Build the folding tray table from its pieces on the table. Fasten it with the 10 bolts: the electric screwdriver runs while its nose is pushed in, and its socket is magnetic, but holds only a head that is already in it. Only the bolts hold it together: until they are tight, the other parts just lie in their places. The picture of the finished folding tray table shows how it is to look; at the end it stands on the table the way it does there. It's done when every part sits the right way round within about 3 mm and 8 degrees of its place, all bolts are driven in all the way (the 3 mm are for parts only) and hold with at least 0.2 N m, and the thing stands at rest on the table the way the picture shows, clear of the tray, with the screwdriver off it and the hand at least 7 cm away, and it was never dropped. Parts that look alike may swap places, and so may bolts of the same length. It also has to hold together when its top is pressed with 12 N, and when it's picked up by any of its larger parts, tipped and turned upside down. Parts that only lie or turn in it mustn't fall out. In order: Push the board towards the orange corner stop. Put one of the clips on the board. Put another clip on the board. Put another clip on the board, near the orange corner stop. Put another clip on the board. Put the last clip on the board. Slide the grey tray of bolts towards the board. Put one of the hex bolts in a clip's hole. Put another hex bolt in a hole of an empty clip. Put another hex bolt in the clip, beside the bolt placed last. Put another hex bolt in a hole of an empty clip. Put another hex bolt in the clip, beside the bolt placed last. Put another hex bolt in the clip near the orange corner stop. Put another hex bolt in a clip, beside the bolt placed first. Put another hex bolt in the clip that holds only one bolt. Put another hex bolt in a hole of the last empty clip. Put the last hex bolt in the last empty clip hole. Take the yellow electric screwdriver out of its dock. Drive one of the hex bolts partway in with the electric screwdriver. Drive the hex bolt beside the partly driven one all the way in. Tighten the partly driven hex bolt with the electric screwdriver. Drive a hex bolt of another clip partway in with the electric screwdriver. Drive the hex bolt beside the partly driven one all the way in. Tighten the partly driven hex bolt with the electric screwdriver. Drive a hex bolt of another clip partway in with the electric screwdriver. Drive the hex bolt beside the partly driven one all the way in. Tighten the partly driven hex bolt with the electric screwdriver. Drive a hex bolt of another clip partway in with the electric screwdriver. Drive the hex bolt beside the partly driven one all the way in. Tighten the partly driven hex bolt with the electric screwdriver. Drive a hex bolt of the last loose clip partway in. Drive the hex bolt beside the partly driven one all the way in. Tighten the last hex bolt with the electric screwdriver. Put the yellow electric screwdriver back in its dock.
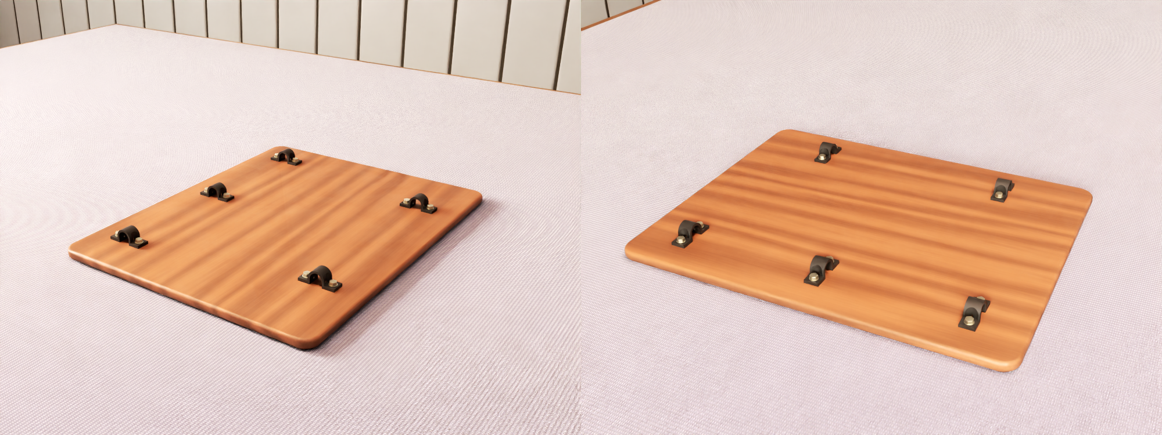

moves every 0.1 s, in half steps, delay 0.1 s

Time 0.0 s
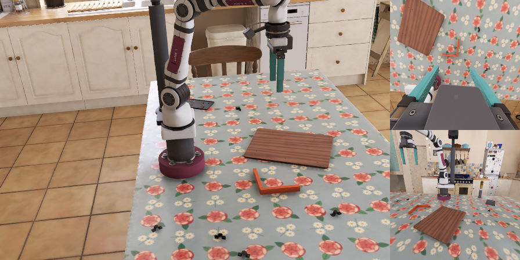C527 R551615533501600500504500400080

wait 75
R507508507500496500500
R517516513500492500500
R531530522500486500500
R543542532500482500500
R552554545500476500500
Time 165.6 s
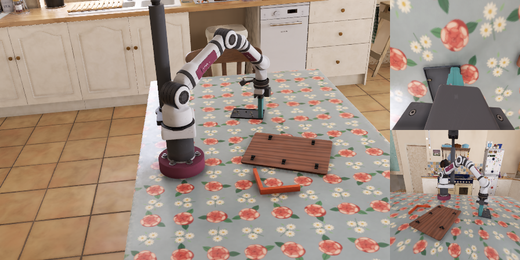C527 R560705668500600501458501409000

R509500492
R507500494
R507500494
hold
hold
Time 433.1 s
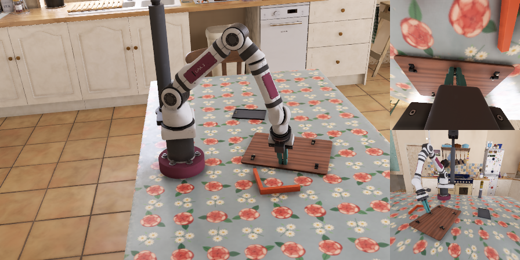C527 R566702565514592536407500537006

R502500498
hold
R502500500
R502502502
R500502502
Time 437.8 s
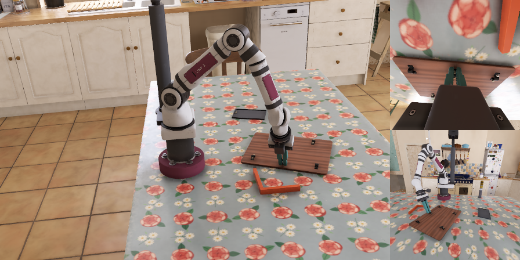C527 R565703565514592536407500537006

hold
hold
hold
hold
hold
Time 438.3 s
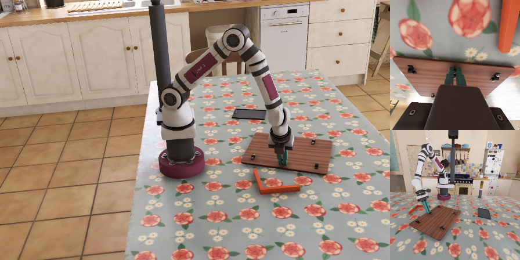C527 R565703565514592536407500537006

hold
hold
R500500500
hold
R500498500500500500514
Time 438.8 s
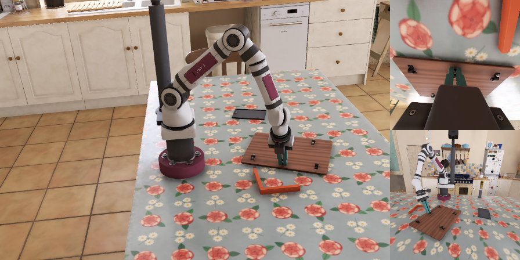C527 R565703565514592536407500537006

R500498500500500500505
hold
hold
R500502500
hold
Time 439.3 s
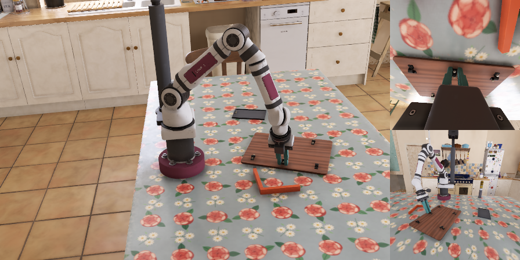C527 R565703565514592536407500537011

R500502500
hold
hold
R500498500
R500492500
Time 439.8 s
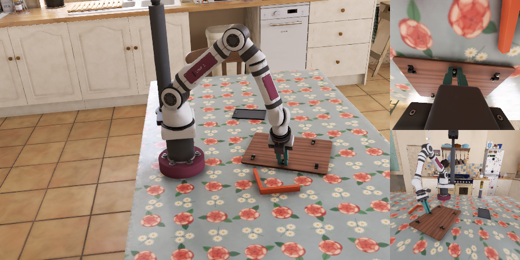C527 R565703565514592536407500537011

R500486500
R500482500
R500484500
R500486500
R500490500
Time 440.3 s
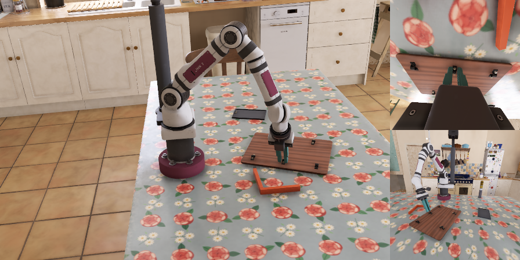C527 R565700565514592536407500537011

hold
hold
hold
hold
hold
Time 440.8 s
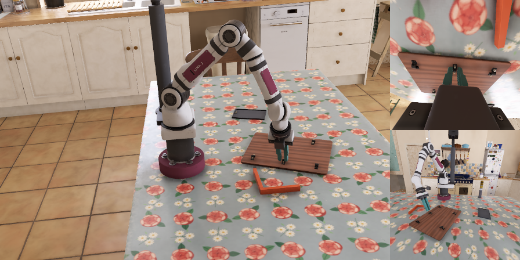C527 R565699565514592536407500537011

hold
hold
hold
hold
hold
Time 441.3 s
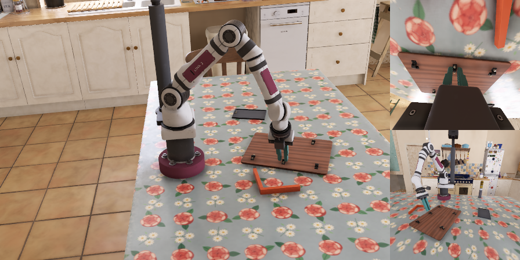C527 R565699565514592536407500537011

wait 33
R502498502
R503496505500496498500
R506494511499486496500
R511492522498472492500
R515492536498456488503
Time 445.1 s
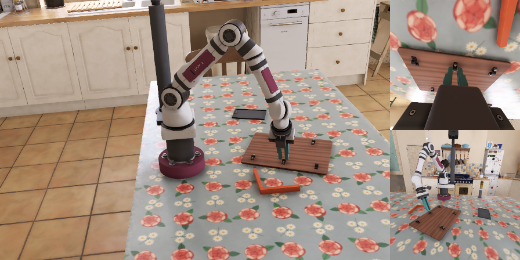C527 R567698567514592536405502530011

R520492549497442484500
R522494559496432482500
R519496565496428480496
R518498568498426478495
R516500570500424478500
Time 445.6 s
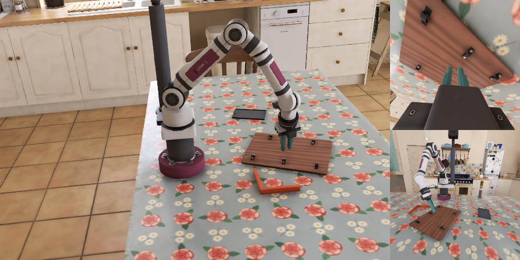C527 R572696583505592538407519467008

R513502573501424477500
R509502574501424477500
R507500574501424477500
R501498577504424479500
R498498578504424479500
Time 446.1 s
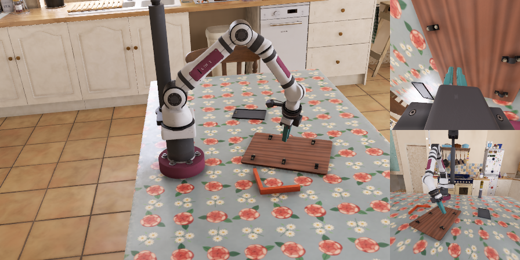C527 R574697601497592539448532420008

R495500575506424478500
R492500573506424478503
R489500574506424478503
R485498575506424480497
R483496575508424480500
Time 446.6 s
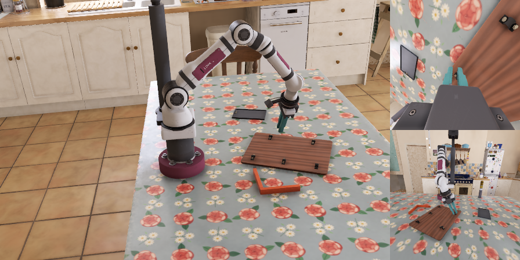C527 R572697621488592536518538409011

R480496573508424480500
R476498574511424482500
R472500575511424483500
R469502576511426482500
R464500575511426482500
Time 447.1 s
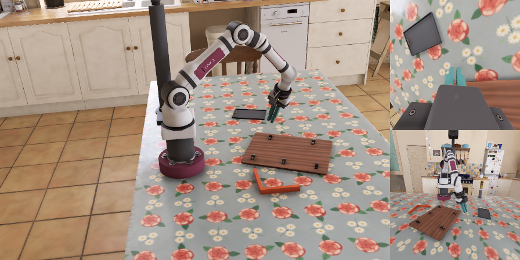C527 R565696640479593531577535446005

R463500571511424483500
R463500569513424485504
R463502567513424485504
R459502568514424487504
R456500566514424487500
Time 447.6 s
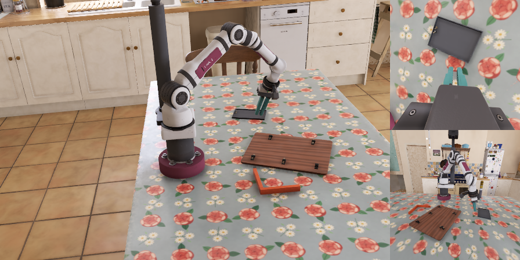C527 R554696661473594523595523520009

R452496565514424487500
R447496562514424487500
R445496558514424489500
R442498555514426491503
R445504550515430493503
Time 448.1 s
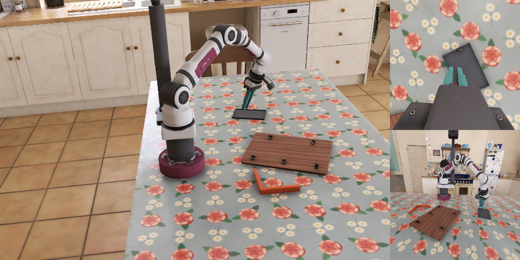C527 R541696675471595514566509574009

R452510545513440493503
R462514534509454494494
R472516524505468497500
R485516515504482499500
R495514507
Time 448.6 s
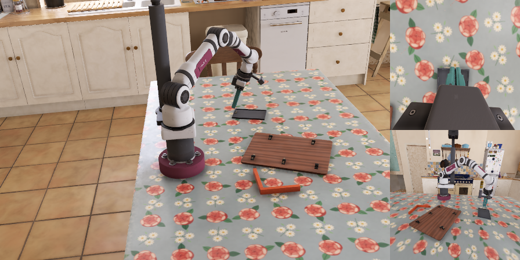C527 R530699684470595508527500596002

R500508502
R500504500
hold
hold
hold
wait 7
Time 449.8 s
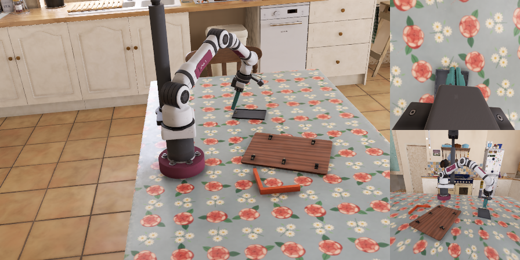C527 R530700685470595509527500596002

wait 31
R500502500
R500506500
R500510502
R500510502
R500510500
R498508500
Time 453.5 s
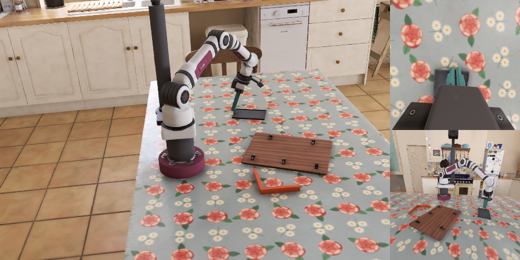C527 R530702685470595509527500596002

R498506500
R500506500
R500508498
R500508498
R500506500
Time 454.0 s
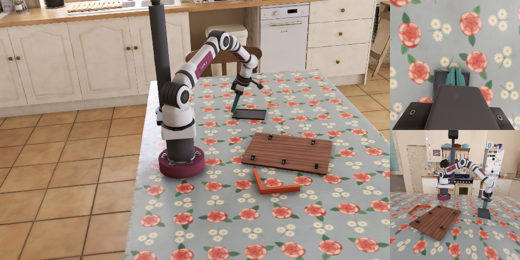C527 R530704685470595509527500596002

R500500500
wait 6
R502500500
R502498500
R504498499
R506500499
R506500499
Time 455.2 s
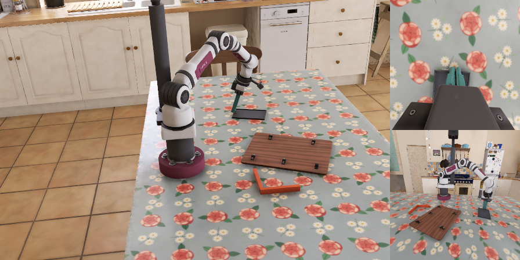C527 R531704685470595509527499596002

R506500499
R506500499
R505502497
R507502496
R510500498
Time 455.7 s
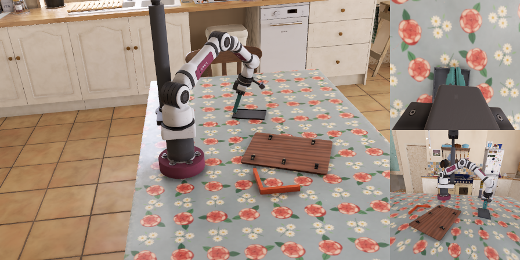C527 R532704684470595509527500596002

R510498500
R510500500
R510500498502500500506
R509500496
R511500496500500500509
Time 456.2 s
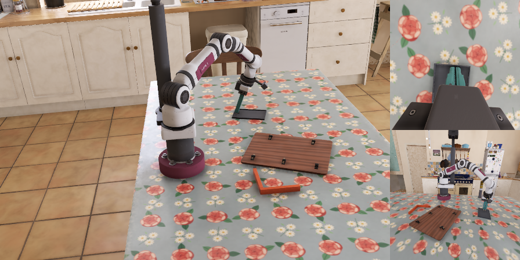C527 R535704684470595509527499596002

R512500498
R512500498500498500504
R512500498
R510500498500500500504
R510500498
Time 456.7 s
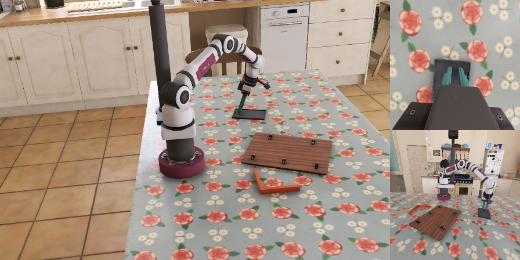C527 R538704683470595509526499596019

R510500498
R507500496
hold
R500498500
R496494503500500500505
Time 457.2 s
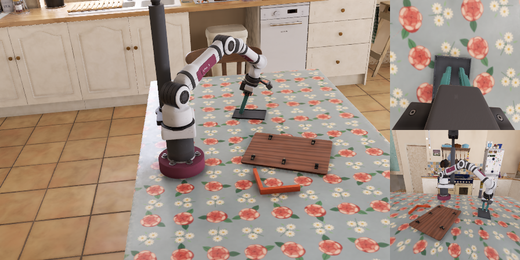C527 R540704683470595509526499596019

R494488501
R492484502
R490484502500500500497
R492486502
hold
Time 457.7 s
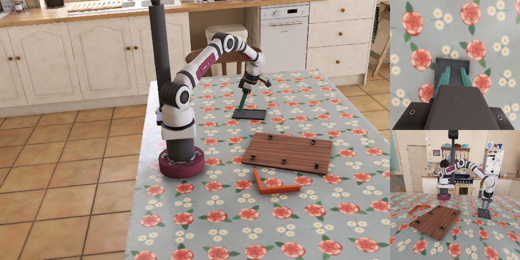C527 R538701683470595509527499596021

hold
hold
hold
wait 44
R500496498
R500492498501504506497
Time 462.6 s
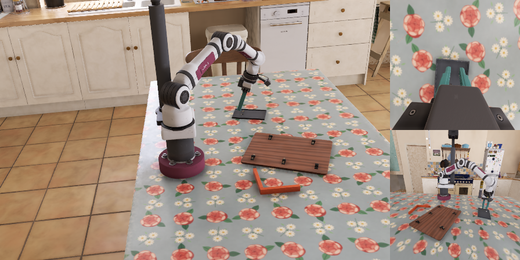C527 R538700683470595509527499596021

R499488496503508516507
R497486495508514527490
R495482495515522542495
R495482495521526553492
R497482495525526552500
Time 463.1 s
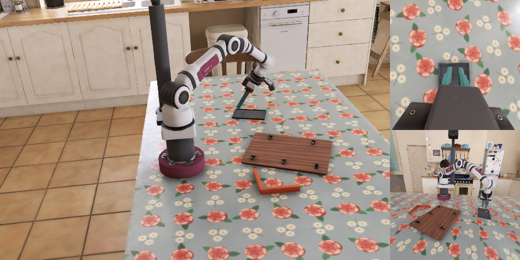C527 R537696682447581524541500591013

R501484496524524546500
R504488497519518533500
R504494497513512522500
R502498498506506511500
hold
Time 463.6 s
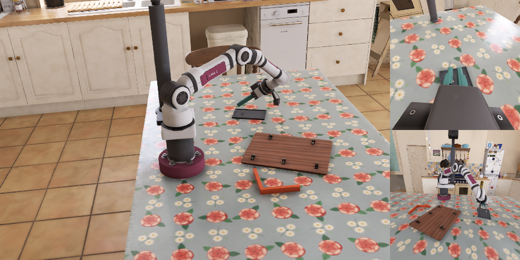C527 R538694681433560542553500585010

hold
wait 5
R502504500
R502508498
R504510497
R504512497
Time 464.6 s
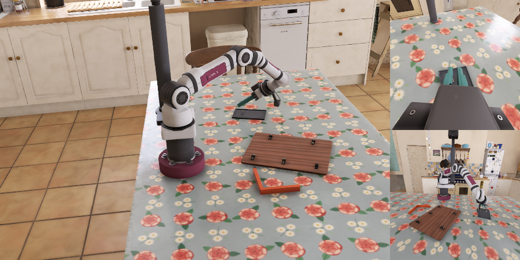C527 R538694680432560542553500585010

R504512497
R504510497
R503510495
R503512495
R505512495
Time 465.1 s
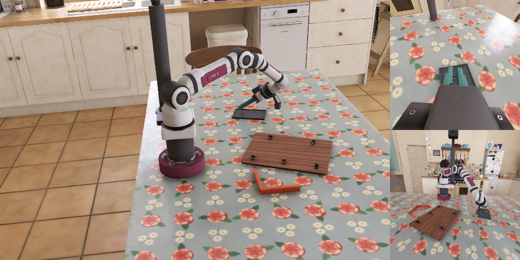C527 R539697679432560542553500585010

R505510497
R505510497
R505510495
R503512495
R502512498
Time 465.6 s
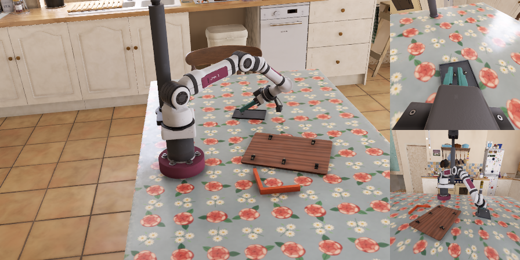C527 R540700678432560542553500585010

R500512500
R500510500
R500510500
R500508502
R500506502
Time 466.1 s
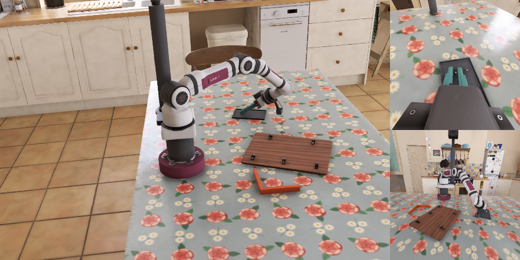C527 R540703678432560542553500585010

R500506500
R500506500
R498506500
R500500500
hold
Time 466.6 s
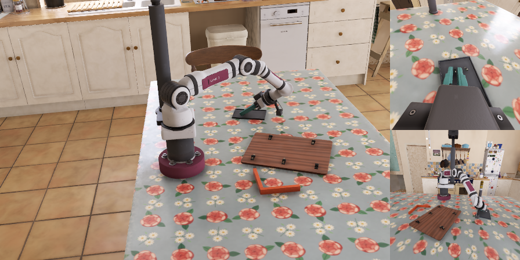C527 R540704678432560542553500585010

R500500500
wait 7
R498500500
R498498502
R499498504
hold
R500502500
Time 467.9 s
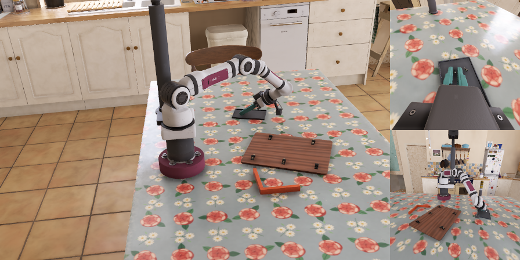C527 R540704679432560542553500585010

R500504500
R500504500
R500500500
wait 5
R500500500500500500490
hold
hold
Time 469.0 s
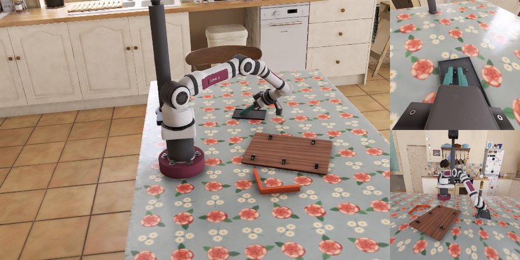C527 R540704679432560542553500585009

hold
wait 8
R500498500
R500494500
R502486500
R504474499500502500500
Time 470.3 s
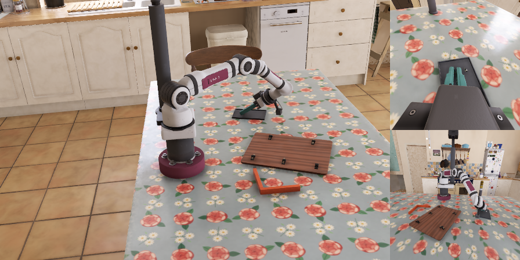C527 R540703679433560542553500585006

R511468494499504496500
R525466481494508493500
R542470467489516488500
R561478451486522482500
R573488436481526479500
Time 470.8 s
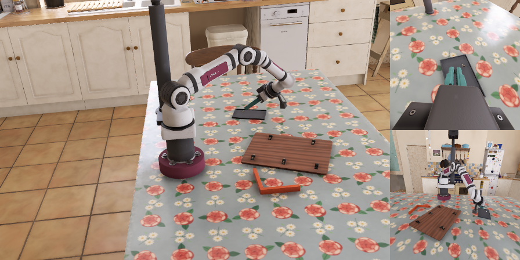C527 R549695672444568546563500578006

R579494425477530478500
R579496418475532479500
R577498417473534479500
R575498415471534479500
R569498410469534480500
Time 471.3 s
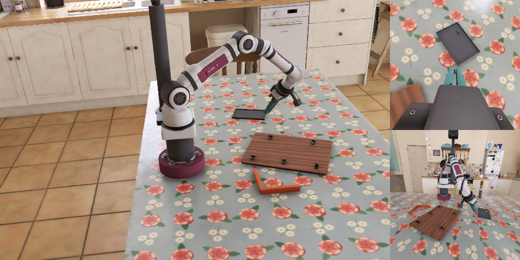C527 R567694654468584544581500558006

R566496403468534482500
R565498399469534486500
R562500395467534488500
R556500393465534489500
R547500388465534489500
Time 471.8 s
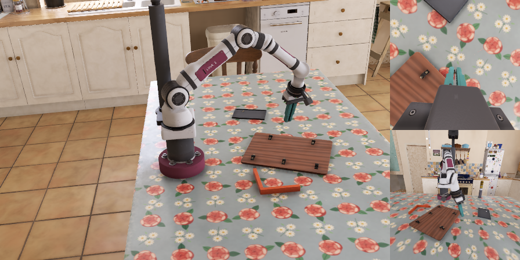C527 R584693628491596526595500531006

R540500388465534491500
R532502387464534495500
R527506384463534497500
R523508383463534499500
R515506383464534501500
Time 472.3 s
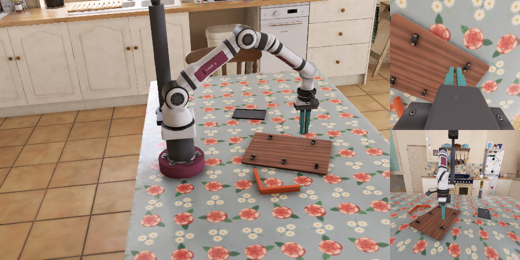C527 R594694596500600495600500497006

R507508382464534503500
R503510385464532505500
R503512393467530507500
R500514412473526506500
R497516435480520504500
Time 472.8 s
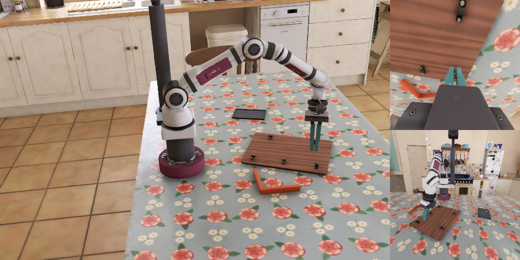C527 R595696570491595471596500472006

R498520460486512503500
R500520478
R500516492
R502510498
hold
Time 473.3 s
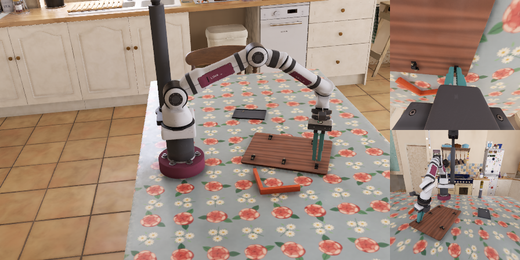C527 R595701563487593465594499465006

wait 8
R500502500
hold
R500502500
hold
R500502502
R502502502
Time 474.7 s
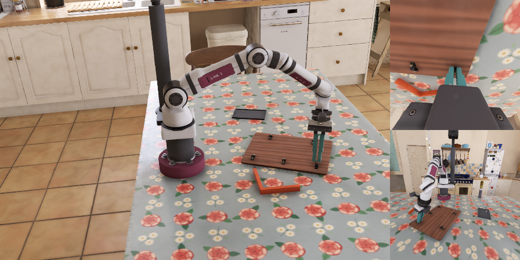C527 R595701563487593465594499465006

R502502500
hold
R500502500
R502502500
R502502500
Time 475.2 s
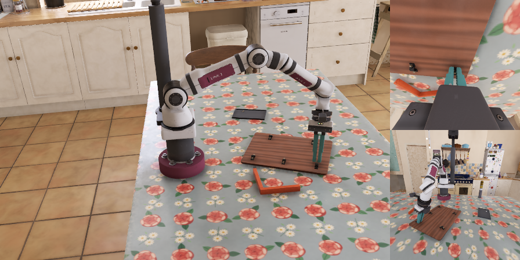C527 R595702563487593465594500465006

R502502500
hold
hold
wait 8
R500502500
hold
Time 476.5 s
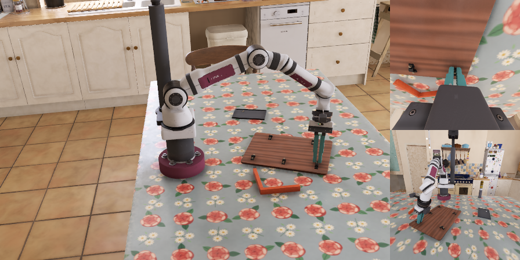C527 R595702563487593465594499465006

R500502498
R500502498
R500504498
hold
hold
hold
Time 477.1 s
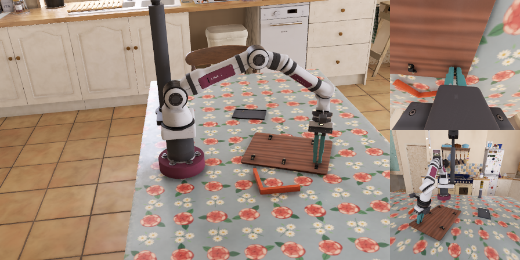C527 R595703563487593465594500465006

hold
hold
hold
hold
hold
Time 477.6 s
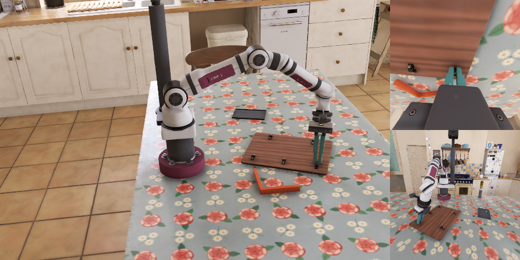C527 R595703563487593464594499465006

hold
hold
R500502498
hold
R500502500
